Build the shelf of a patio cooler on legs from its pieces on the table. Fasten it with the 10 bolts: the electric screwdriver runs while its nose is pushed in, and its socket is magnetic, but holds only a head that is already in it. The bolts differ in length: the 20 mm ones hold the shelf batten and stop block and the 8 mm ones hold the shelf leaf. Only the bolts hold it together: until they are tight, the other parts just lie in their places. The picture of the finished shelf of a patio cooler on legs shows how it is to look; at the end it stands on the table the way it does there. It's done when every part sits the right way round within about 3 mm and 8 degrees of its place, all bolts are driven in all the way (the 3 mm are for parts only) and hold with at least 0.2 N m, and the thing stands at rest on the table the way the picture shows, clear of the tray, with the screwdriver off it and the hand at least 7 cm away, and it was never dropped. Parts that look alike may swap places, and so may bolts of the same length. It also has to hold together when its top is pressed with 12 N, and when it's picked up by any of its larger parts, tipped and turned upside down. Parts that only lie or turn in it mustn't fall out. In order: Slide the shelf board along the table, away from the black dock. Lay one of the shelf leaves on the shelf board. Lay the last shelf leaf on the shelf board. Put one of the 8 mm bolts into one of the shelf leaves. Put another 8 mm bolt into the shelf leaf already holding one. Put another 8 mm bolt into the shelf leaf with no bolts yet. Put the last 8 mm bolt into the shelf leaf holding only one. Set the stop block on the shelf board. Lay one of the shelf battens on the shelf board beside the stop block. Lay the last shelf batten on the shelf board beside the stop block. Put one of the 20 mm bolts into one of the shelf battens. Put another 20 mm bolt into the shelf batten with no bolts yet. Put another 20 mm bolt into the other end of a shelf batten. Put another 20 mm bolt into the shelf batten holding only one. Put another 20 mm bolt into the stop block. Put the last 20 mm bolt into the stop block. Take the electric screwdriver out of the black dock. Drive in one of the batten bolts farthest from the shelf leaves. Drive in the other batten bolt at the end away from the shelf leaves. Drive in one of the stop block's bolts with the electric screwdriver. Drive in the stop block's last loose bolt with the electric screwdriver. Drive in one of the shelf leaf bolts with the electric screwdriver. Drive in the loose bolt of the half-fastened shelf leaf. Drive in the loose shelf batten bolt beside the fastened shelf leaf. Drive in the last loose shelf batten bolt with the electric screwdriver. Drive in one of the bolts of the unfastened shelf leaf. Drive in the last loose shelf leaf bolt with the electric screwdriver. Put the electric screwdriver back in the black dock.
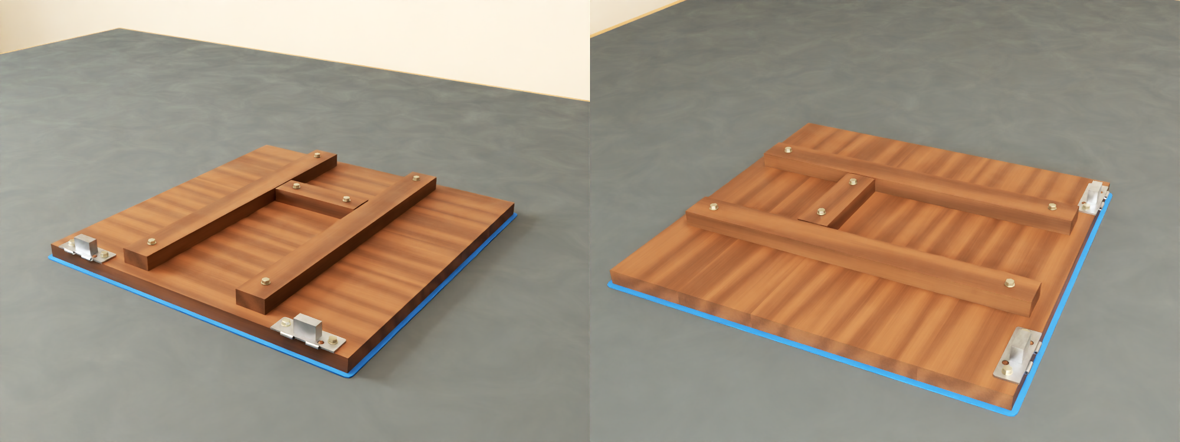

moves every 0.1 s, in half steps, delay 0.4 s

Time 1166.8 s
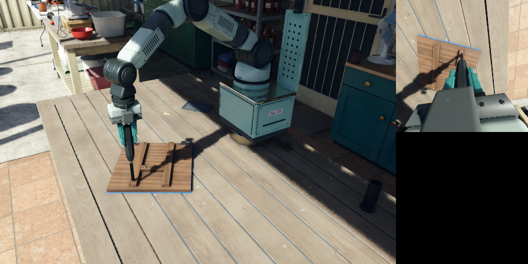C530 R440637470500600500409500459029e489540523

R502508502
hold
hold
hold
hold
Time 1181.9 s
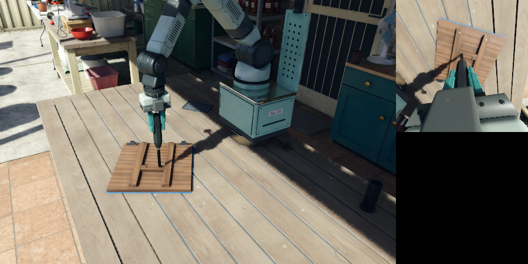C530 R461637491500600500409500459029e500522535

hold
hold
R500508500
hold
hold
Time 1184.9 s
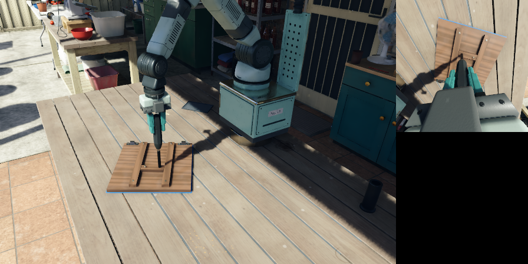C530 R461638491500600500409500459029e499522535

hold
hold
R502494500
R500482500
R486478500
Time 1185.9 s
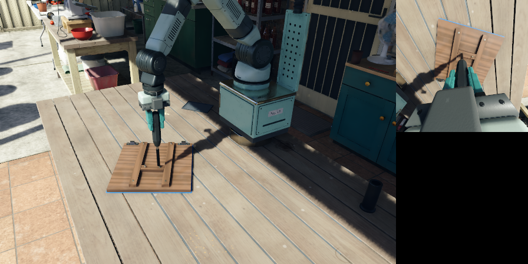C530 R459635491500600499409500459029e500521536

R482504500
R494508500
R500506498
R500504500
R500500500
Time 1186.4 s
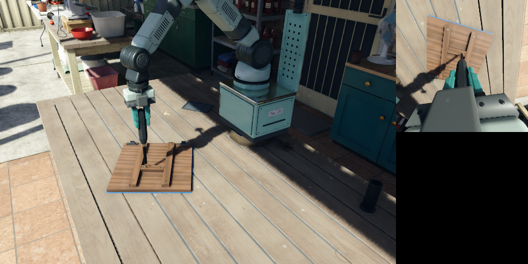C530 R447633491500600499409500459029e494526537

hold
hold
hold
hold
hold
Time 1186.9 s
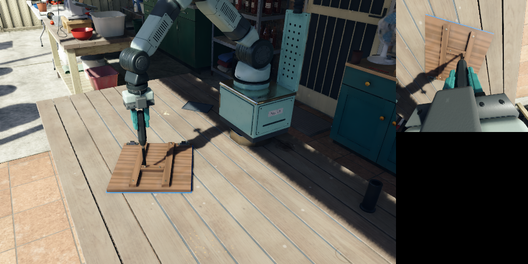C530 R447634491500600499409500459029e494526536

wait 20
R500500500
R500502500
R500504500
R500502498
R500502498
R500504500
R500506502
R500508502
R500508500
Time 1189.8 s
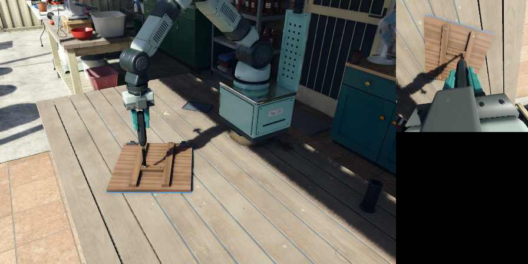C530 R447635491500600500409500459029e494526536

R502508500
R502508500
R502510502
hold
hold
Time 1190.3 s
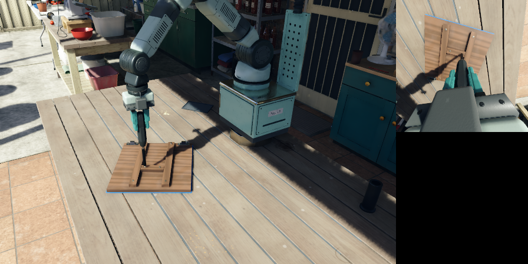C530 R447635491500600500409500459029e493527536

R500508500
R502508498
hold
R500506500
R500508500
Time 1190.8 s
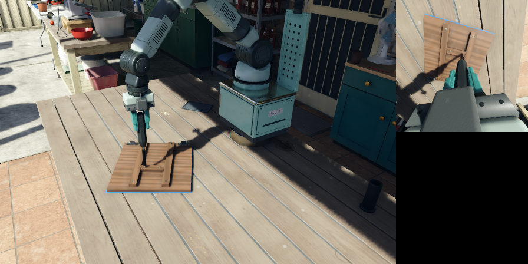C530 R447636491500600500409500459029e493527536

hold
hold
hold
hold
R500508500
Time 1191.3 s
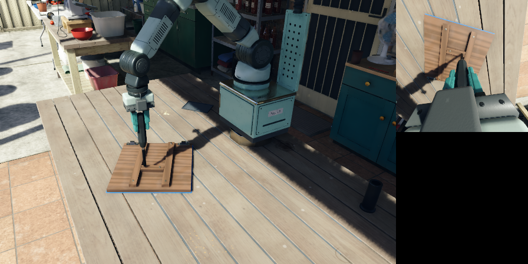C530 R447636491500600500409500459029e493527535

hold
R500508500
R502508500
hold
hold
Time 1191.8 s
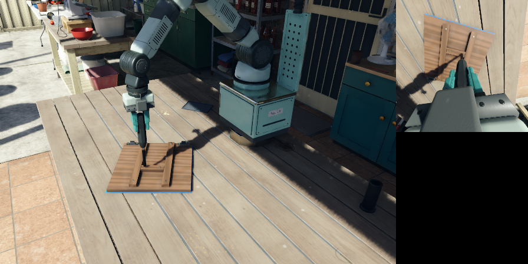C530 R447637491500600500409500459029e493527535

R500508500
hold
hold
hold
R502508502
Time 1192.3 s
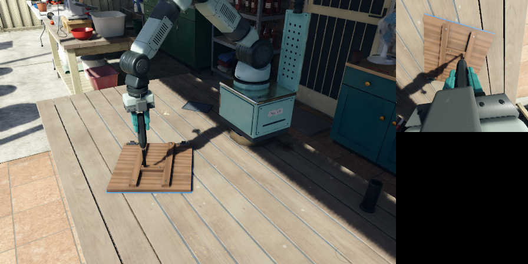C530 R447637491500600500409500459029e493527535

hold
R502508500
hold
R500508500
hold
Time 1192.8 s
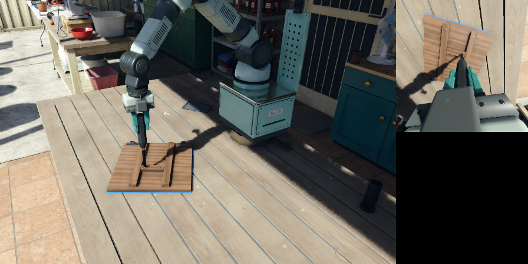C530 R447637491500600500409500459029e493527535

hold
hold
hold
hold
hold
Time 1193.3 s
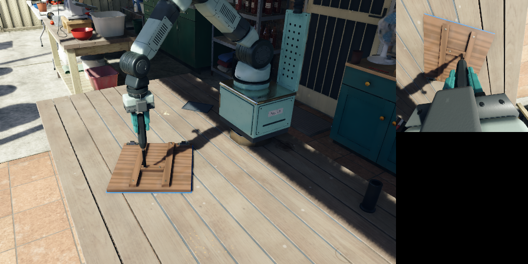C530 R447637491500600500409500459029e493528535

R500508500
hold
R500508500
hold
hold
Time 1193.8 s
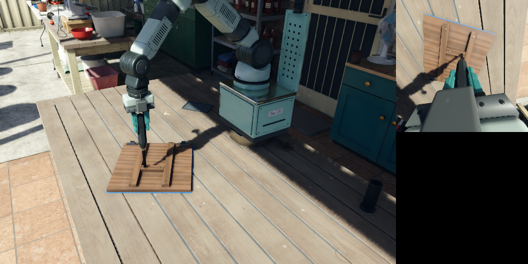C530 R447637491500600500409500459029e493528535

R500508500
hold
hold
hold
hold
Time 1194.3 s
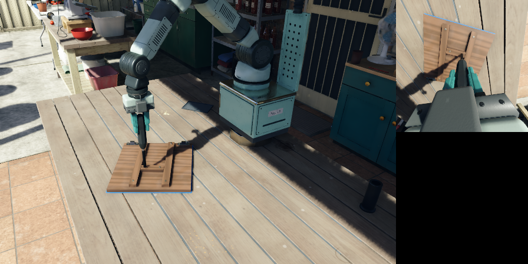C530 R447638491500600500409500459029e492528535

hold
hold
hold
hold
hold
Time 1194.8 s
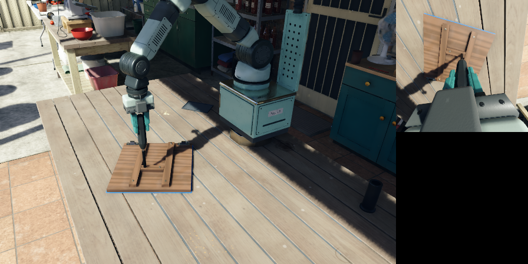C530 R447638491500600500409500458029e492528535

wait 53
R502492500
R500474502
R492464516
R479458535
R465470559
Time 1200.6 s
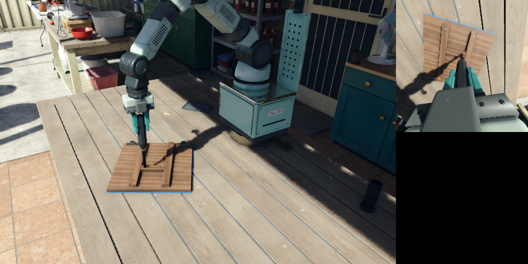C530 R447638491500600500409500459029e492528535

R452484579
R446492593
R442496599
R444500599
R446504601
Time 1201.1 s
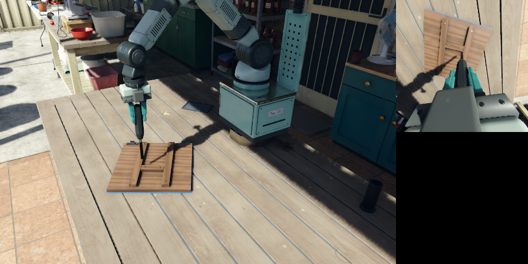C530 R442630500500600499409500459029e493524544

R448508595
R452514583
R467524559
R483528536
R494526514
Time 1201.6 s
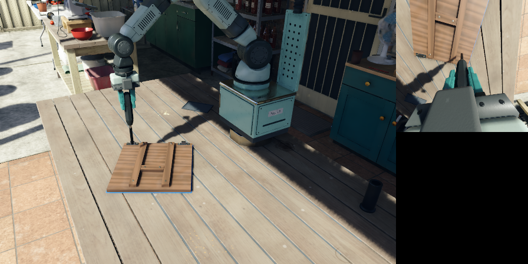C530 R429630523500600499409500459029e489525555

R498518506
R500510500
R500504498
R500500498
hold
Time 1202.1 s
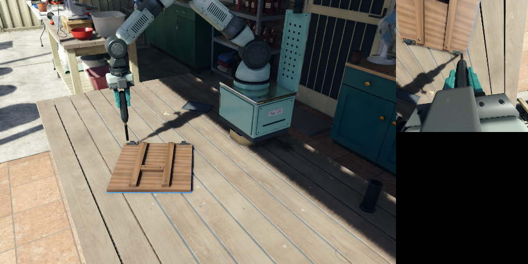C530 R422637537500600499409500459029e483530561

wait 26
R500500500
R500502500
R502504502
R502504500
R500502500
R500502500
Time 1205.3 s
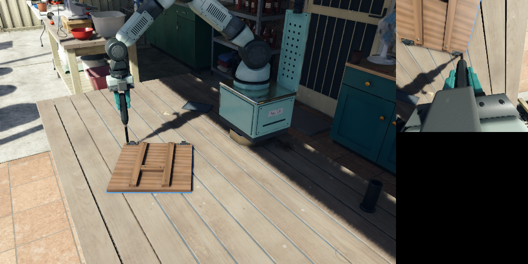C530 R422638537500600499409500459029e483531561

R500504500
R500506500
R500504500
R500506500
hold
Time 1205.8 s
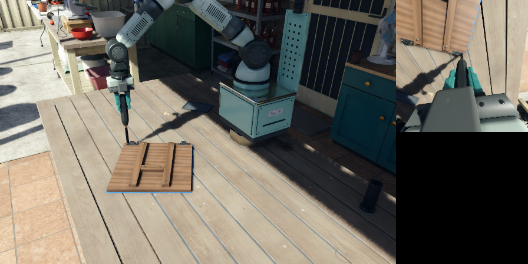C530 R422639537500600499409500459029e482531561

R500506500
R500506500
hold
hold
hold
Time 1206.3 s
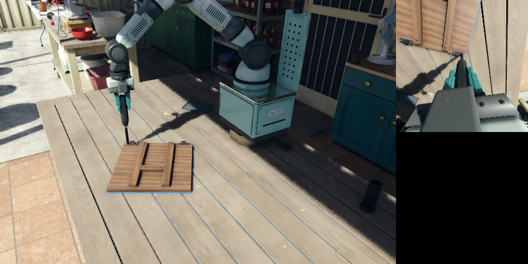C530 R422640537500600500409500459029e482531561

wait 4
R500508500
hold
hold
R502506500
hold
hold
R500508500
hold
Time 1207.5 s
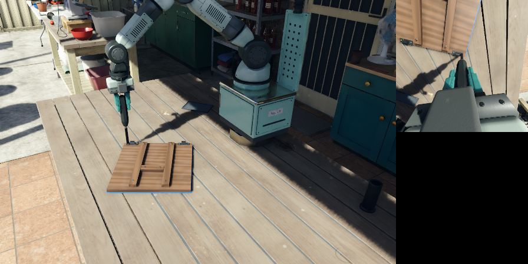C530 R422640537500600500409500459029e482531561

hold
hold
R502508500
hold
hold
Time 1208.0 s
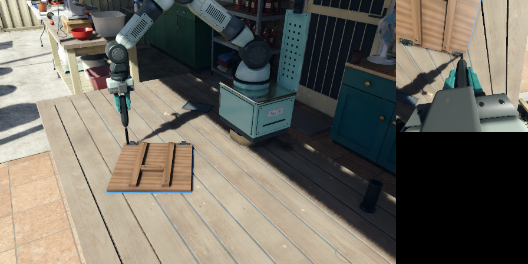C530 R422640537500600500409500459029e482532561

hold
R500508500
hold
R500508500
hold
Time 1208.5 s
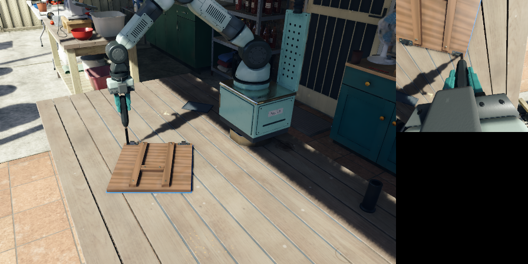C530 R422640537500600500409500459029e482532561

R502508500
hold
hold
hold
hold
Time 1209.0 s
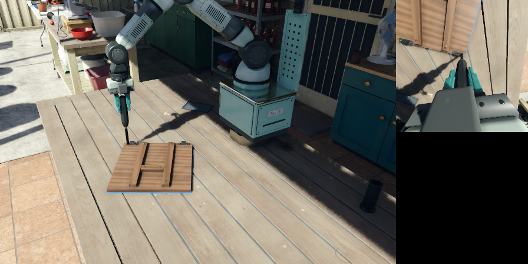C530 R422641537500600500409500459029e482532561

hold
hold
R500508500
hold
hold
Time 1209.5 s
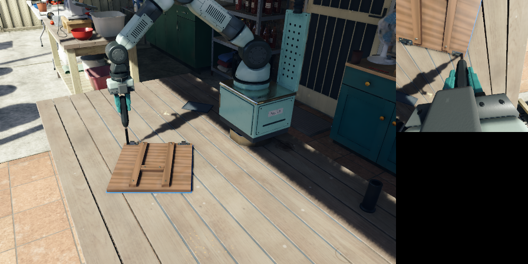C530 R422641537500600500409500458029e482532561

hold
R502508500
hold
hold
hold
R500508500
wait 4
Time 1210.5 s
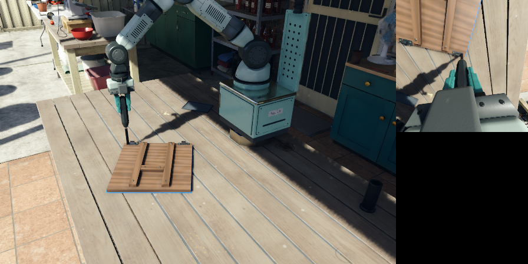C530 R422641537500600500409500459029e482532561

R500494500
R502478500
R518470500
R538464501
R546478503
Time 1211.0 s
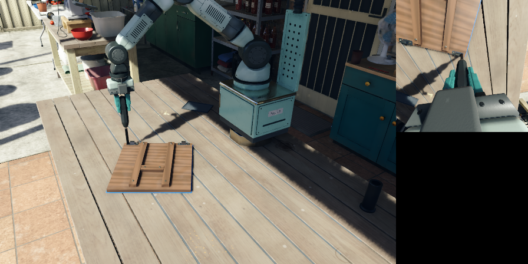C530 R422640537500600500409500459029e482532561

R540496503
R524508499
R510512500
R502510500
R502508500
